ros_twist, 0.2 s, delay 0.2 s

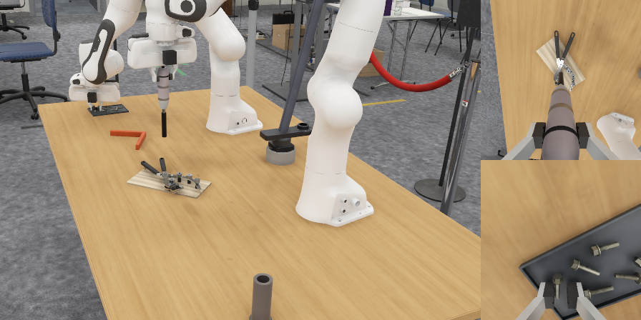R 495 -689 779, -4 -10 -99, -91 42 0, 13. L 421 37 1098, 0 0 -100, -98 -18 0, 33. Camera 856 1509 1522, -39 -83 -41, -91 41 4

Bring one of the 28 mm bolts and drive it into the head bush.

right_twist: {linear: {x: 0.001, y: 0.000, z: -0.009}, angular: {x: 0.00, y: 0.00, z: 0.00}}
right_gripper: {position: 0.013}
left_twist: {linear: {x: 0.000, y: 0.000, z: 0.000}, angular: {x: 0.00, y: 0.00, z: 0.00}}
left_gripper: {position: 0.000}
